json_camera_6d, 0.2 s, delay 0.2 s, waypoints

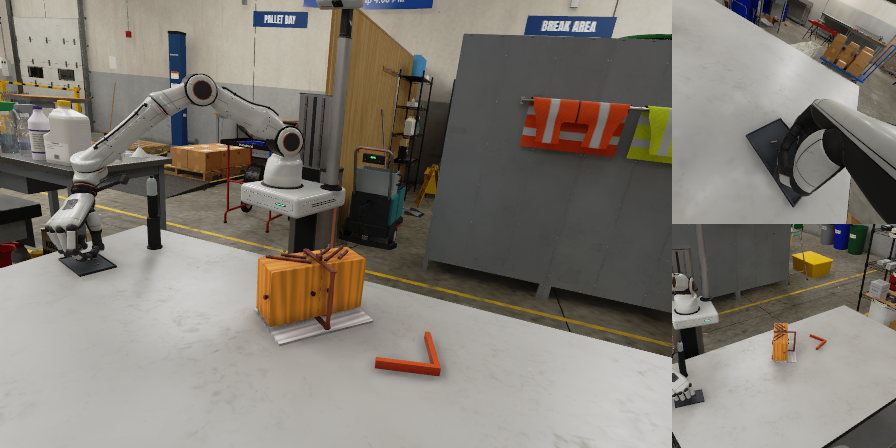R -710 104 1106, 15 95 28, -12 30 -95, 0, tips 24 56 155, 26 77 157, 9 62 101, -14 58 90, -30 56 81. Base. Camera 503, 10 -95 -30
{"arm": {"position": [-0.710, 0.104, 1.106], "rotation": [0.982, -0.105, -0.157, -0.119, 0.299, -0.947], "gripper": 0.000, "thumb": [0.024, 0.056, 0.155], "index": [0.026, 0.077, 0.157], "middle": [0.009, 0.062, 0.101], "ring": [-0.014, 0.058, 0.090], "little": [-0.030, 0.056, 0.081]}, "base": [0.000, 0.000, 0.000]}

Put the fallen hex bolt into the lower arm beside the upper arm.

{"arm": {"position": [-0.711, 0.112, 1.106], "rotation": [0.982, -0.108, -0.152, -0.113, 0.300, -0.947], "gripper": 0.000, "thumb": [0.024, 0.057, 0.155], "index": [0.026, 0.076, 0.157], "middle": [0.009, 0.062, 0.101], "ring": [-0.014, 0.057, 0.090], "little": [-0.030, 0.056, 0.081]}, "base": [0.000, -0.001, 0.000]}
